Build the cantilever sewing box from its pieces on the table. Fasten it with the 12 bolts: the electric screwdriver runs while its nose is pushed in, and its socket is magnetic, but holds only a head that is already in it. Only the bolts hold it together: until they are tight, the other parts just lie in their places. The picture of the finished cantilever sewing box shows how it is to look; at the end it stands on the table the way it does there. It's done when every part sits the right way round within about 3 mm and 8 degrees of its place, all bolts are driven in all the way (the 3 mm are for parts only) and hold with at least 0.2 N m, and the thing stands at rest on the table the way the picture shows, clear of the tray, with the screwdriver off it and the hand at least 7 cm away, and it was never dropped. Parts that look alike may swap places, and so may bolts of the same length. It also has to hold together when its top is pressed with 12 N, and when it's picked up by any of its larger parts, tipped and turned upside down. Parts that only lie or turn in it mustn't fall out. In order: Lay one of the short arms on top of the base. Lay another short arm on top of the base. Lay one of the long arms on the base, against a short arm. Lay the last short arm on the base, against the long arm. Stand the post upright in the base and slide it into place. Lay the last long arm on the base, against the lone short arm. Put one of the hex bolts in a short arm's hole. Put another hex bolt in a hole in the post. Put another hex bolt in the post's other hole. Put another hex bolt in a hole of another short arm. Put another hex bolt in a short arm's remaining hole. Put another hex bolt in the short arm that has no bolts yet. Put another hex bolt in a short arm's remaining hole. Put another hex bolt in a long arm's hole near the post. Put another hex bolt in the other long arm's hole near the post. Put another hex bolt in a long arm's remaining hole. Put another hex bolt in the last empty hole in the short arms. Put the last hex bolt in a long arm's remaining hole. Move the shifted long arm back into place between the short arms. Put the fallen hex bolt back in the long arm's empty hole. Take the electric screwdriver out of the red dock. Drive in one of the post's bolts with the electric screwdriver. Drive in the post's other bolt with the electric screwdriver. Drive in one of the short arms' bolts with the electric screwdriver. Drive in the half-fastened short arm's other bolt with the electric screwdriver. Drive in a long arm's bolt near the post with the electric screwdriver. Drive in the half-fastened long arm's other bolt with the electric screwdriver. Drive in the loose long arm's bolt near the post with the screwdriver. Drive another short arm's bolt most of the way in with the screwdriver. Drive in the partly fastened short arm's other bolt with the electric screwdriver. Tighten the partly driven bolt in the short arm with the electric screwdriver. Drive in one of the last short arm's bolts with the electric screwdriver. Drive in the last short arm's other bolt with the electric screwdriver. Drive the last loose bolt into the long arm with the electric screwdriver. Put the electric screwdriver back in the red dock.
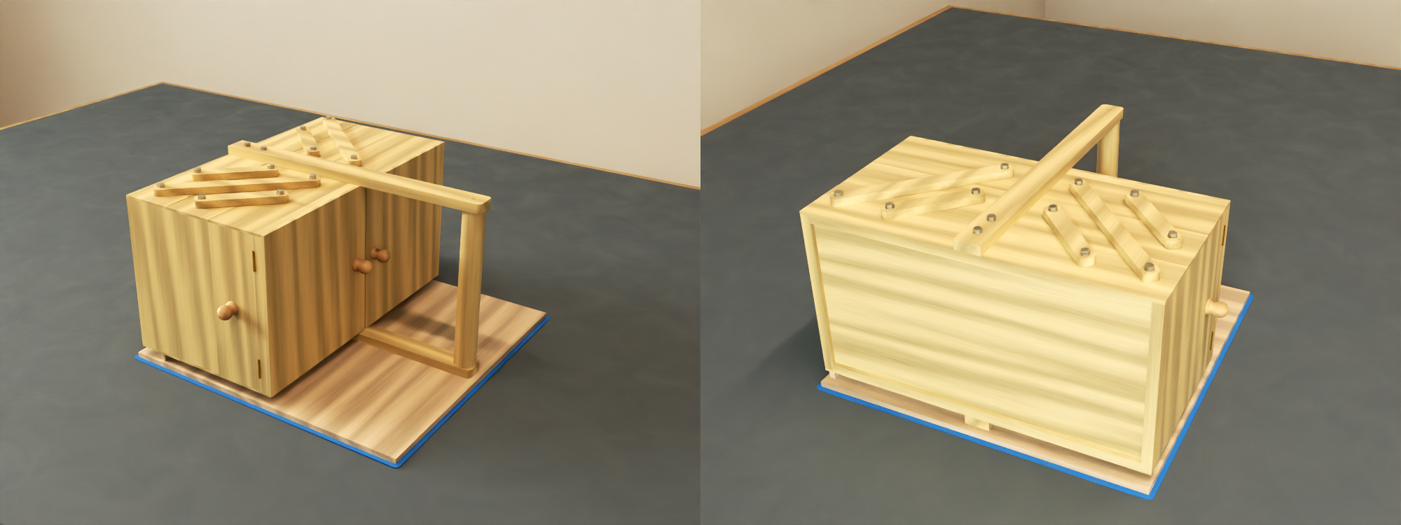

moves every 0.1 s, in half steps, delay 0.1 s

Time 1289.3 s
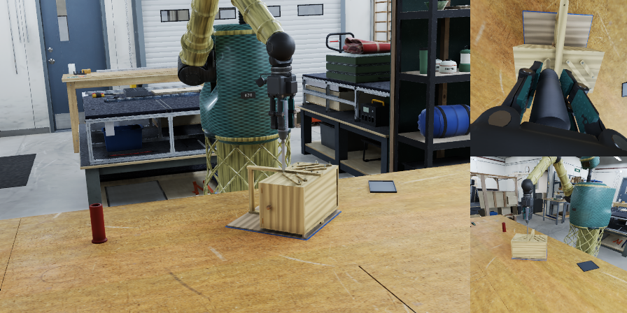C513 R535574684499600500571500571032e486450771

hold
R502500500
R502500498
R504500499
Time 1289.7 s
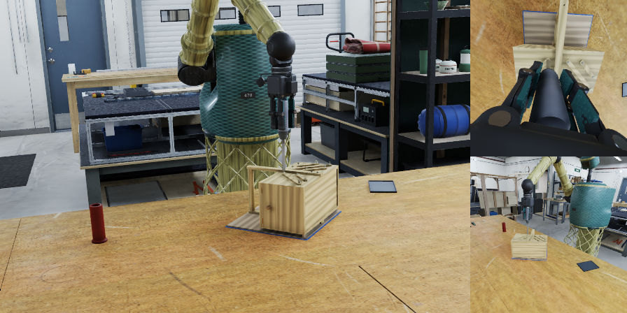C513 R535574684499600500571500571032e486450772

R506500501
R506500503
R503500504
hold
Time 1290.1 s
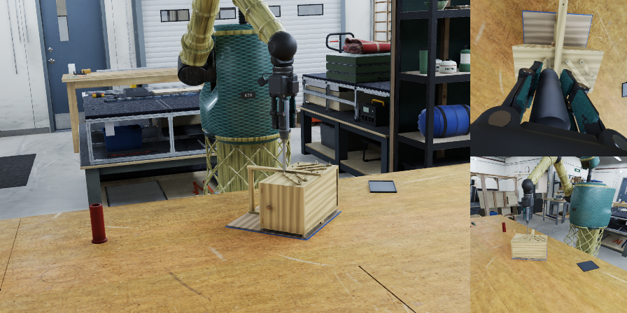C513 R536574684499600500571500571032e487450772

R496500503
R494500501
R494500501
R494500499
